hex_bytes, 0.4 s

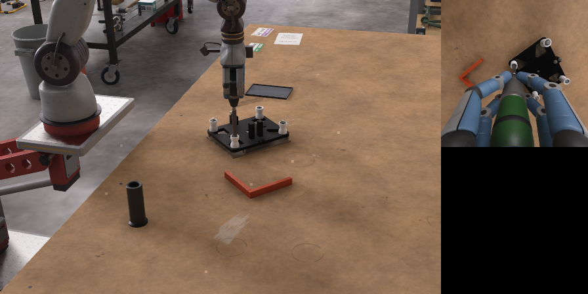R 11 733 1718, 0 100 0, 8 0 100, 6, tips 20 -12 145, 18 11 146, -18 4 145, -18 -7 145. Base. Camera 928, -2 46 89, 100 4 0

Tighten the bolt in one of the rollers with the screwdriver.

7F7800802800800800FFF800800800800800800800800800800800800800800800
